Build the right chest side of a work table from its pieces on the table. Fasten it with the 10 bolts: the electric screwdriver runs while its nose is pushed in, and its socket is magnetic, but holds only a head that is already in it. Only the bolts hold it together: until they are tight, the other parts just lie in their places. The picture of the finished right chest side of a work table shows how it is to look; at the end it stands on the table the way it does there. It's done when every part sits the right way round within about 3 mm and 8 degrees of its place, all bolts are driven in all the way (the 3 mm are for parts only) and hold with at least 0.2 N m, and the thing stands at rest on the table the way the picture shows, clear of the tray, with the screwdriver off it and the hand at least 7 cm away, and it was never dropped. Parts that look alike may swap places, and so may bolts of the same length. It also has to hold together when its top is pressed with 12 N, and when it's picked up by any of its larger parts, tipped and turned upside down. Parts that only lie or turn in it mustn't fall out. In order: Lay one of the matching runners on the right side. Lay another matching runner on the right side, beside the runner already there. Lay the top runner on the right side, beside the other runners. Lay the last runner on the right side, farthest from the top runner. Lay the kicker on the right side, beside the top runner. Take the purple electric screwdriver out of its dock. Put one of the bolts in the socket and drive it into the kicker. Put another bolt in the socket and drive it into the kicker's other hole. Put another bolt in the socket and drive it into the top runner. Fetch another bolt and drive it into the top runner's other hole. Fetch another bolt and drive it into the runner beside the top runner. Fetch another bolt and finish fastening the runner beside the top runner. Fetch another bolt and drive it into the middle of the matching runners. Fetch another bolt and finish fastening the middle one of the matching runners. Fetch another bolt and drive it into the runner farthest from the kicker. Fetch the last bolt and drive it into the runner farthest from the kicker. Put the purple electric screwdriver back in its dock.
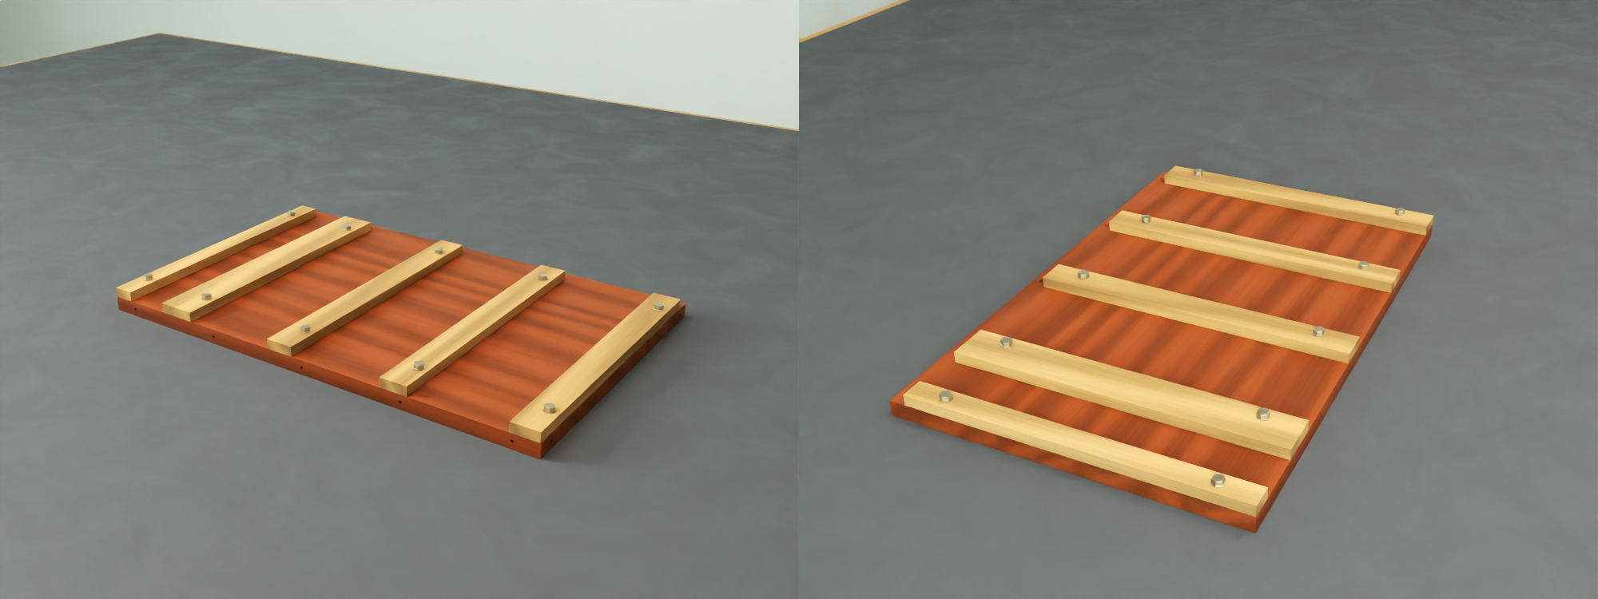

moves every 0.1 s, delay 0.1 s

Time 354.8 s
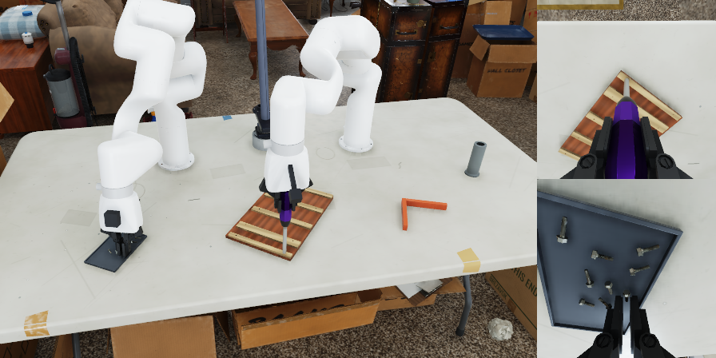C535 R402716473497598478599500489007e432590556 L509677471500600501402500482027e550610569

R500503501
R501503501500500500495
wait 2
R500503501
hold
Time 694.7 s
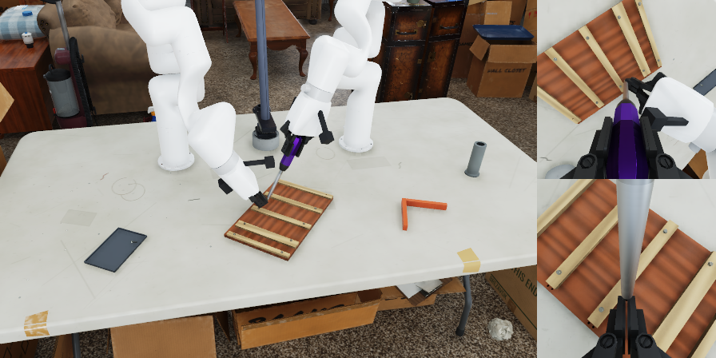C535 R493704510555583510518500402002e427583572 L514664513464593490422464449027e575580614

hold
L499501500
hold
L500501500
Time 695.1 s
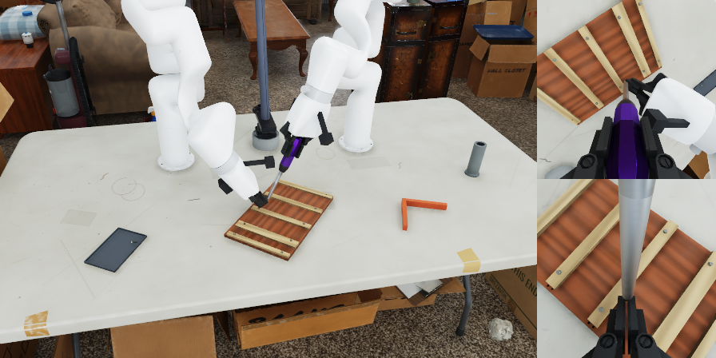C535 R493704510555583510518500402002e427583571 L513665513464593490422464449027e575580613

L500500500
L500501500
R500499500500499500500
L500501500
R500499500500500500500 L500499500
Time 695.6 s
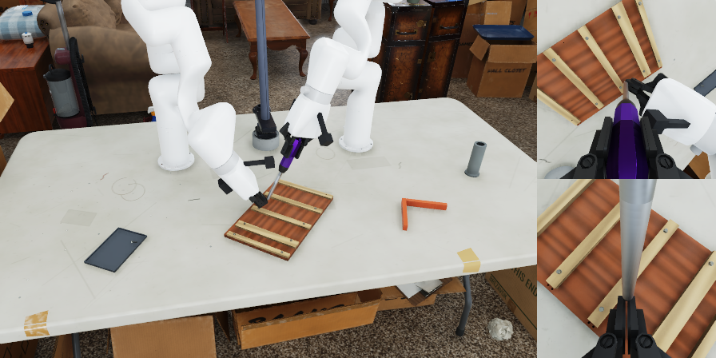C535 R493704510554583510518500402002e427583571 L513665513464593490422464449027e575580613

hold
hold
R500500500
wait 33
L500500500499503500500
L499501501496510499500
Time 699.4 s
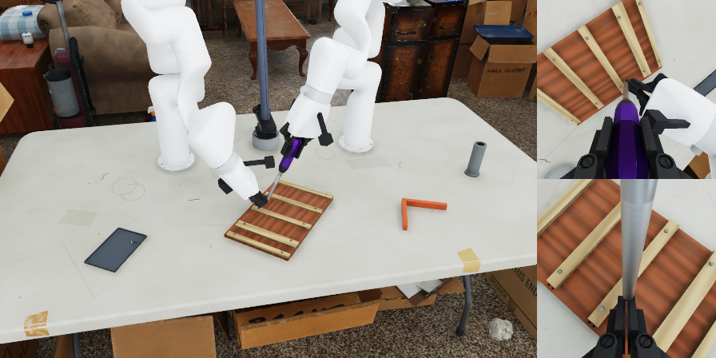C535 R493704510554583510518500402002e427583571 L513665513464593490421464451027e575580613

L499501501494516499500
L499500501493518499500
L500500500493517499500
L500500500493517499500
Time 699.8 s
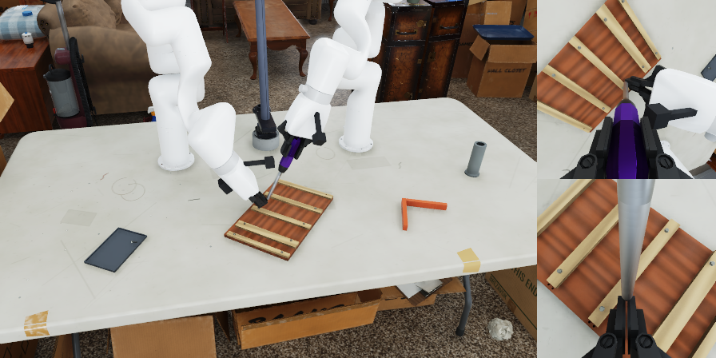C535 R493704510554583510518500402002e427583571 L513665513463592490411462476027e575580613

L500500500492518499500
L500500500492518499500
L500500500493518499500
L500500499493517499500
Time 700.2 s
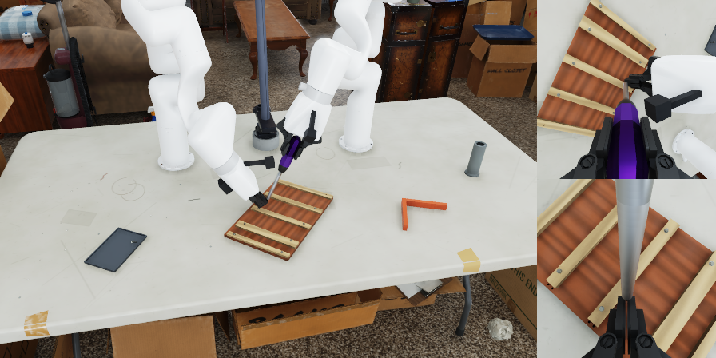C535 R493704510554583510518500402002e427583571 L513665513462592490408462502027e575580613

L500500499494514499500
hold
L500498500499501500500
hold
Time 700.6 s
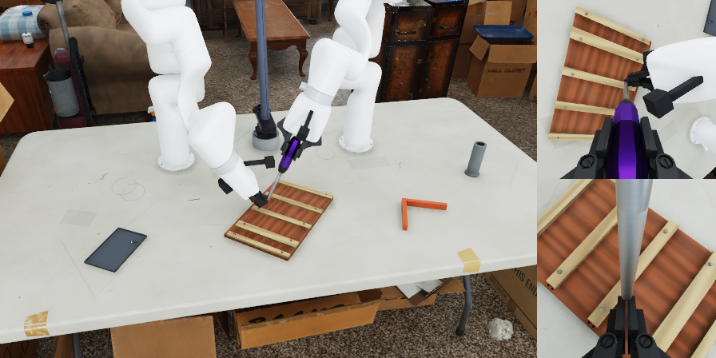C535 R493704510554583510518500402002e427583572 L513665513461592490409463519027e575580613

hold
L500499499
hold
hold
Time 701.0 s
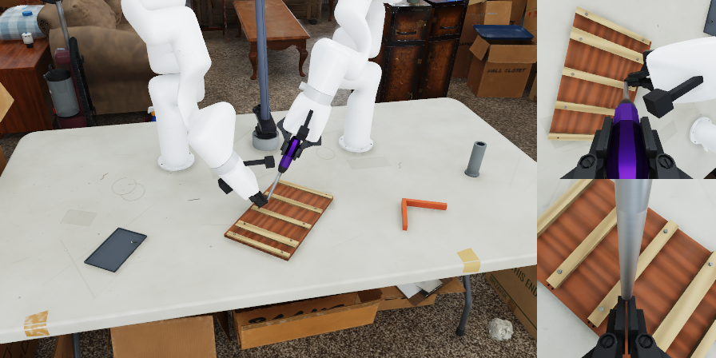C535 R493704510554583510518500402002e427583572 L513665513461592490409463519027e575580613

hold
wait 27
R500501500500500500514
R500501500500500500504
hold
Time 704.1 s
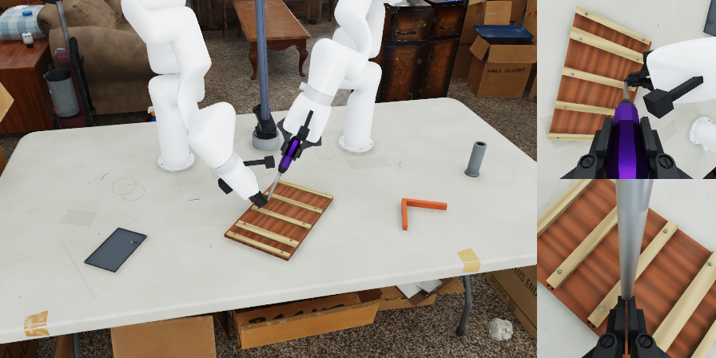C535 R493704510555583510518500402006e427583571 L513665513461592490409463519027e575580613

hold
hold
hold
R499497499 L501498501
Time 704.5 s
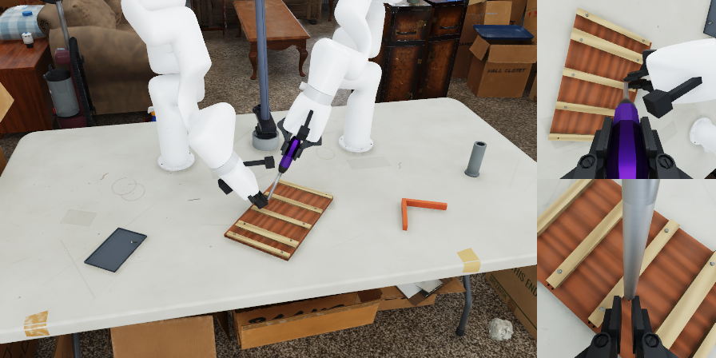C535 R493704510554583510518500402010e427583571 L513665513461592490409463519027e575580613

R495492498500501500500 L504493503501500499500
R489487497502504501503 L509490505501498498500
R480483495508513502500 L515491510502496496500
R472483493514522504500 L521497515504494494500
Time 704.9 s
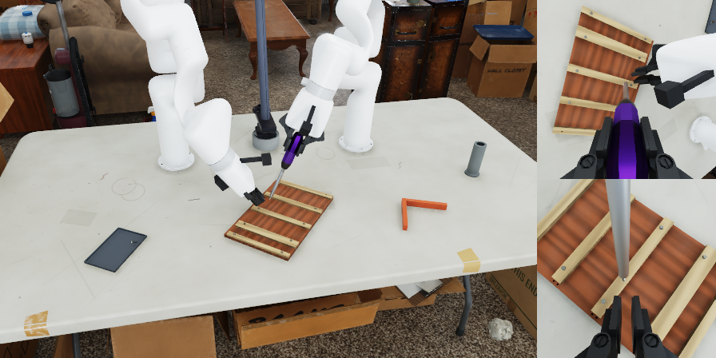C535 R490700509554584509513503401010e426582574 L516662514464593490408465517027e575580615

R465488490519530505500 L523499517504492492500
R463493489521535506496 L524500519504492491500
R460497487522537506500 L523501519503492491500
R463500488522536506500 L524503518503491492500
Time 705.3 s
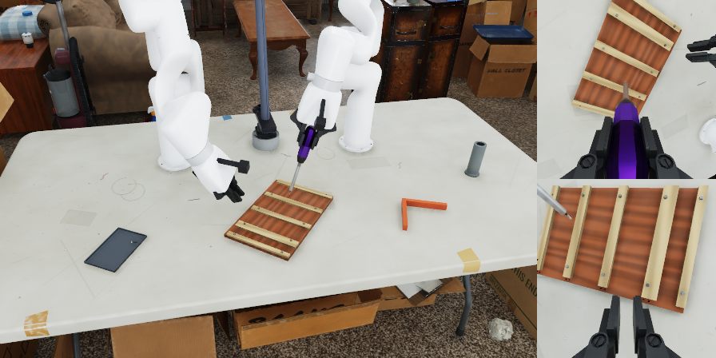C535 R472696504552585508460533415008e422580581 L527662523478597492403478502027e577580626

R461501486522537506500 L524504519503491492500
R462503487521537506500 L523504519502492491500
R462505487520537506500 L522504520502492491500
R463506488521538505500 L521505519502492492500
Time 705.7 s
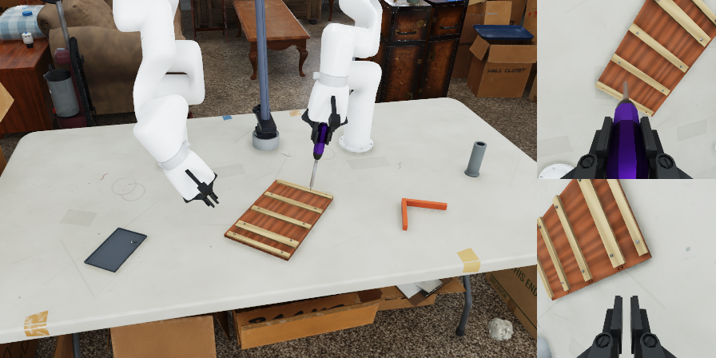C535 R458696500549587508423547456008e420580580 L536664530489599493401489491027e577581632

R462506488520538505500 L516505514502494494500
R461506488520539506500 L511506510502496495500
R462505488520538506500 L508507505501497496500
R462506488520538505500 L504506502500498498500
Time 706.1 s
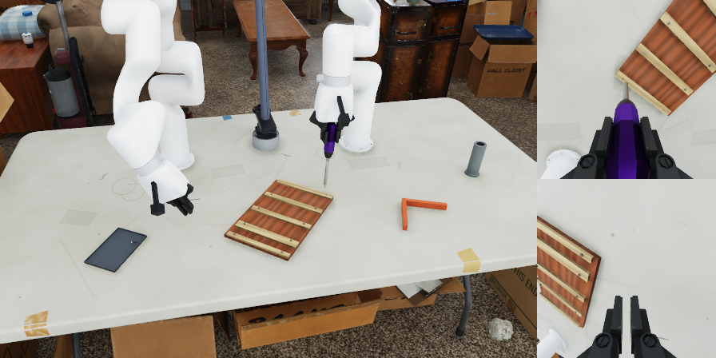C535 R441699495546588507413544519008e418581576 L543667536499600495402498482027e576582638

R461506486519539505500 L501505501
R462507487519539505500 L500504500
R464508488519539505500 L499501500
R465508488517538505500
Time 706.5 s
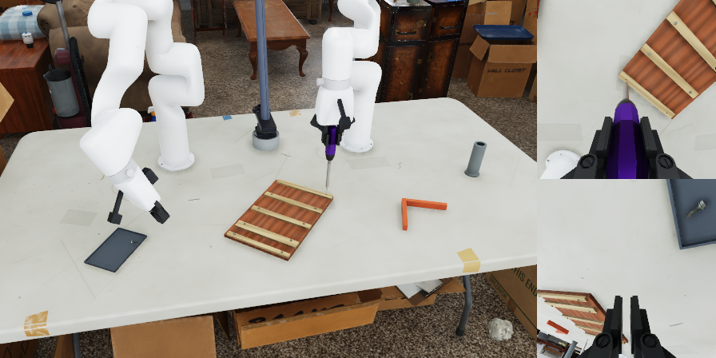C535 R422702489544590506445521581008e414583567 L544669536500600495402499481027e576582638

R469509489515534504500
R474510491513528503500
R482512494509519502500
R490512496505511502500
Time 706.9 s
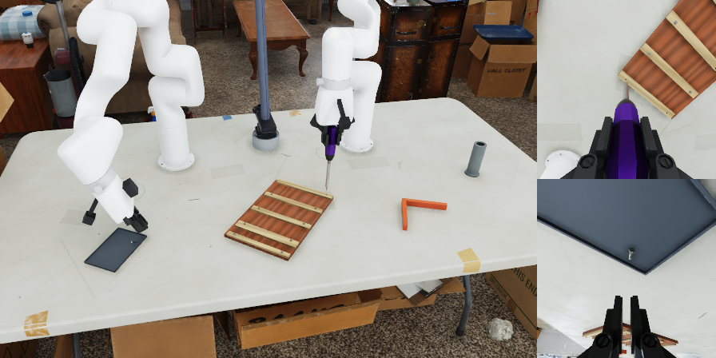C535 R412706485542591506480503598008e413585562 L543669536500600495402499481027e576582638

R495510499502506501500
R499506500
R500504501500501500500
hold
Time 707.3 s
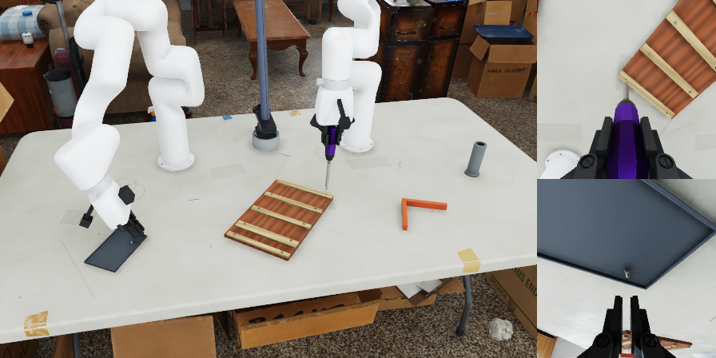C535 R410710485542591505488500599008e412587559 L543669536500600495402499481027e576582638

hold
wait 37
L500501499
L500502499
L500503500
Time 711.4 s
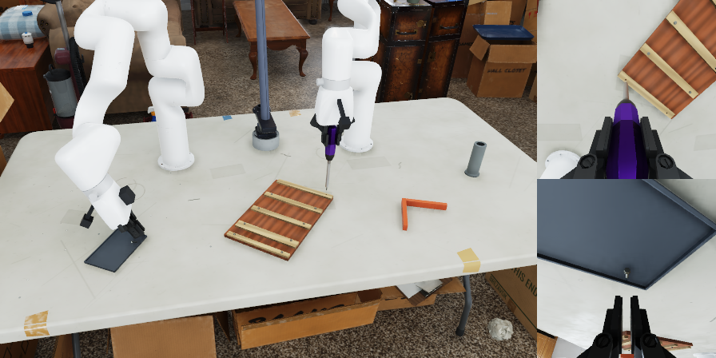C535 R410710485542591505488500599008e412587559 L543669536500600494402499481027e576582638

L500503499
L500504499
L500503500
L500502500
